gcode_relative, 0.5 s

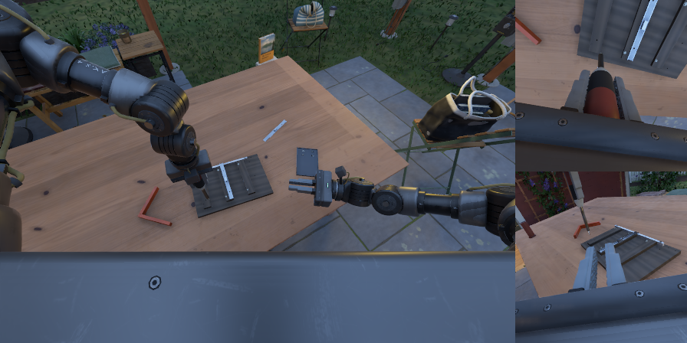R 406 -116 163, 17 98 -9, 98 -17 0, 13. L 396 182 203, 1 0 -100, 35 -94 0, 31. Base. Head 0 60. Camera 117 0 752, 50 0 -87, 0 -100 0

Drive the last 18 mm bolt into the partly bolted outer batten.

T1 G91 G1 X-0.6 Y-0.5 Z0.4
T2 G91 G1 X-4.0 Y22.3 Z-23.3 A0.0 B0.0 C0.0 S10.4
